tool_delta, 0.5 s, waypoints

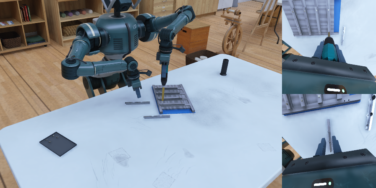R 4 743 1273, 21 96 17, 23 12 -97, 22. L 138 601 1253, 1 100 0, -17 0 -99, 33. Base. Camera 1575, 1 50 86, 100 -3 0

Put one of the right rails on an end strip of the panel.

R489498538484473513500 L500500499500500500467 B500500500
